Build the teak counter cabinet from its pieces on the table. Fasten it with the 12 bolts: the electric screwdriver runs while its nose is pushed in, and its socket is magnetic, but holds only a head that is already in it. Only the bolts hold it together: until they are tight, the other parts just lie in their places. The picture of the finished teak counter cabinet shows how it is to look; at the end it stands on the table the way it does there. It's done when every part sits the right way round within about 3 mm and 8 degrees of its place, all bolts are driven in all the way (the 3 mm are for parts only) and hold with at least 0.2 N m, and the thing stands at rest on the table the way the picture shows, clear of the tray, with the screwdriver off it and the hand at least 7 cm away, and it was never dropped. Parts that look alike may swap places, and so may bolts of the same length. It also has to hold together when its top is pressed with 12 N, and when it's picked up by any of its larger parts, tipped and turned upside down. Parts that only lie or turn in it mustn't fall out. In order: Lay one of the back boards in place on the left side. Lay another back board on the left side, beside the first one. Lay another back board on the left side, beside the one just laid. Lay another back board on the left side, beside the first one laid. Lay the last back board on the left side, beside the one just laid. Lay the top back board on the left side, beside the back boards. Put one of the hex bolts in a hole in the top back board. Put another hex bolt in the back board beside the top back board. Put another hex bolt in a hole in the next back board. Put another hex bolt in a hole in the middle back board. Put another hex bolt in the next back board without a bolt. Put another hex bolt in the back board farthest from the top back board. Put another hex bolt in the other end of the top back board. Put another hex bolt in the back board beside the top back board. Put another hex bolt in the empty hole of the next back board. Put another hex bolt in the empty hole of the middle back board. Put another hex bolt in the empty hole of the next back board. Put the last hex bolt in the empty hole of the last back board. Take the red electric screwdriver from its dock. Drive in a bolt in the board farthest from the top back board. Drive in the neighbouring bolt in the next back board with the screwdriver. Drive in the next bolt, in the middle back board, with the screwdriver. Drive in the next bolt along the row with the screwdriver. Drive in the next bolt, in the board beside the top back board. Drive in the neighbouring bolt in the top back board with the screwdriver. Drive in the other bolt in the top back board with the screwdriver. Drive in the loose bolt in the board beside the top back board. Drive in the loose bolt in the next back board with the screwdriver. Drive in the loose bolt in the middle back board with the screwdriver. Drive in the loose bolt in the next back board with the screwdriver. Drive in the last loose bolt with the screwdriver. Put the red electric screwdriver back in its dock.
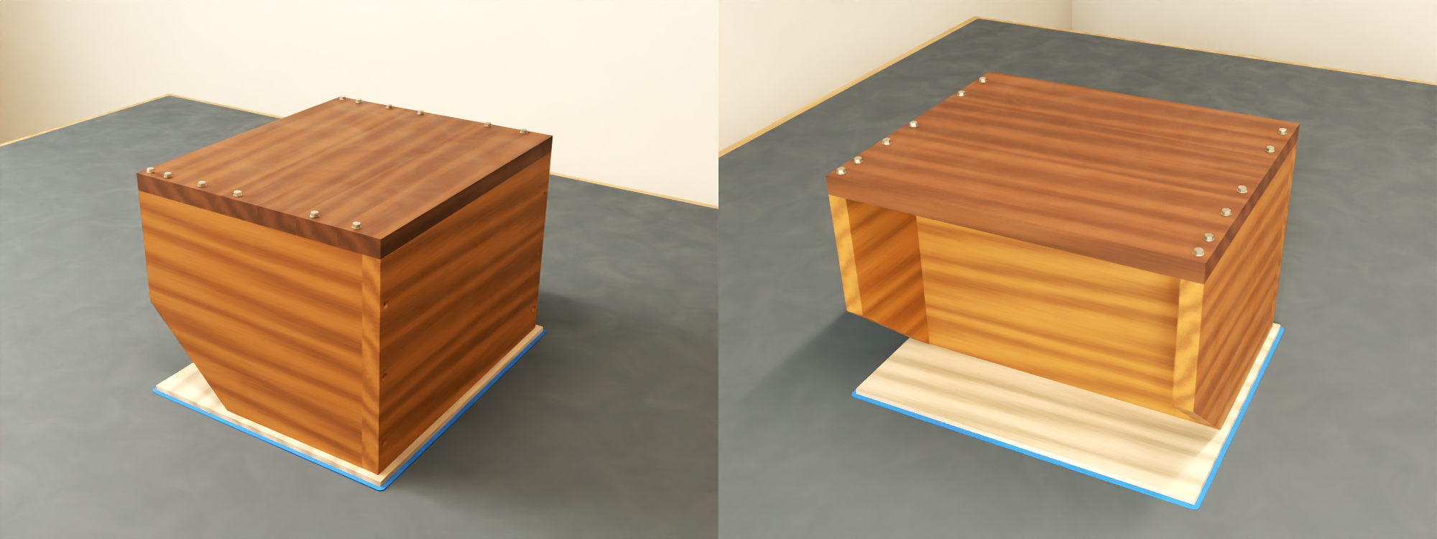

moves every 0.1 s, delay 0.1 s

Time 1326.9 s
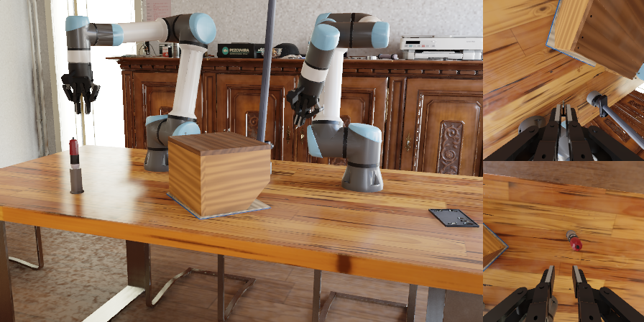C513 R366556669500600500403500524027 L544559635482589541428460556006

L448490513508490493500
L448489515508491494500
L448488516508491494500
L448489515508490493500
L447490513508490493500
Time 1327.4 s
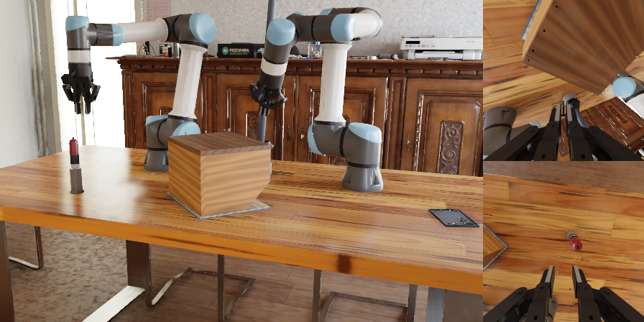C513 R366556669500600500403500524027 L517553643487585550414465537006

L448491512508490493500
L447491512508490493500
L446492513508490493500
L446493513508490493500
L445494514508490493500
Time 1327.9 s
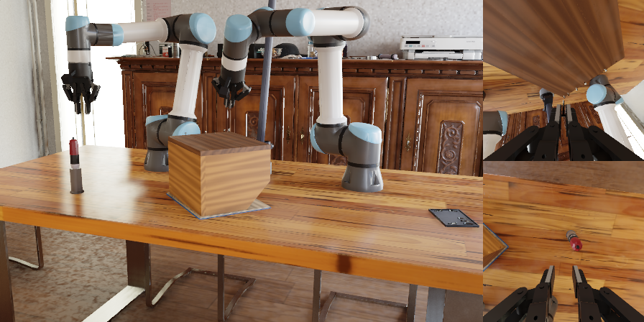C513 R366556669500600500403500524027 L489547651490580559404476517006

L446496514508490493500
L446499514508490492500
L447507514508490492500
L449515514508490493500
L457528511507491494500
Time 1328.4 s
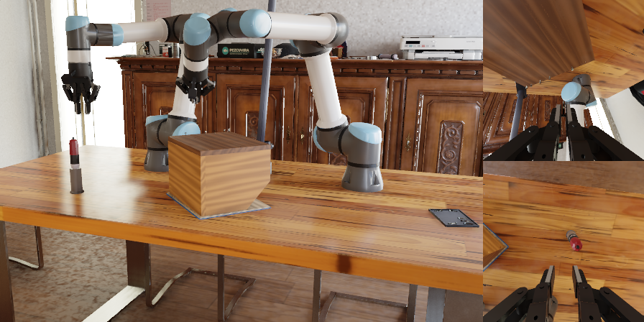C513 R366556669500600500403500524027 L460546659491573567400491497006

L468539506506494495500
L481542502504497497500
L493537499
L498529498
L500521498
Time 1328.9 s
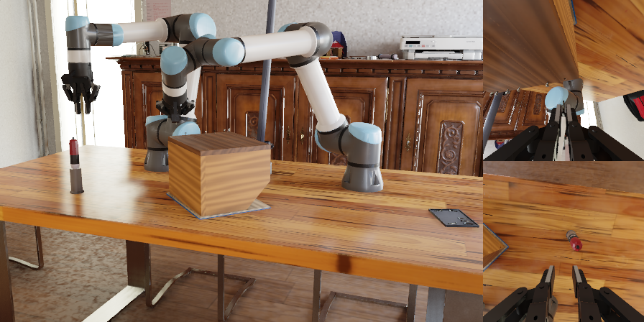C513 R366556669500600500403500524027 L446563663492568572401500488006

L500511499
R500500500 L500504499
hold
hold
hold
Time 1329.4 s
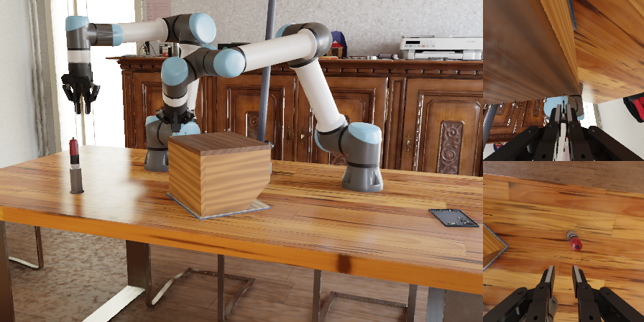C513 R366556669500600500403500524027 L446569662491568572401500487006

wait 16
L500502499
L500503498
L500504497
L500503498
L500503499
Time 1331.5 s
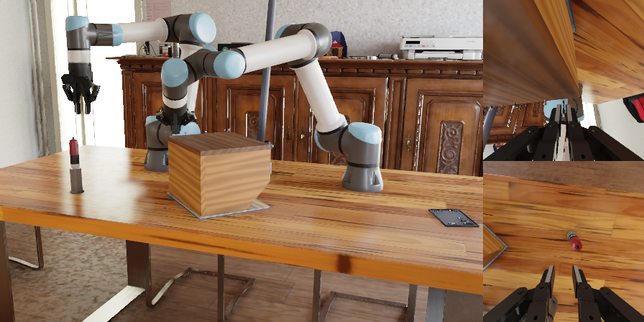C513 R366556669500600500403500524027 L446570661491568572401500487006

L500502500
hold
L500501501
L500502500
L500502500
L500503499
L500504499
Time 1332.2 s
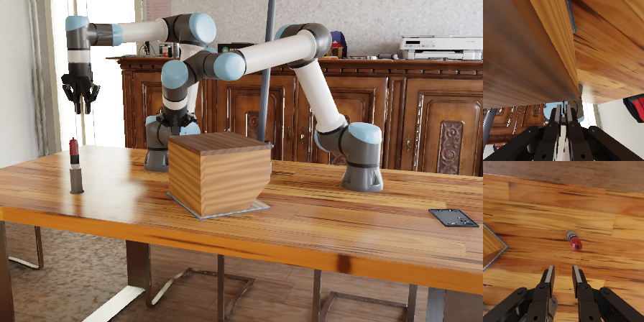C513 R366556669500600500403500524027 L446571661491568572401500487006

L500500500
hold
hold
hold
hold
hold
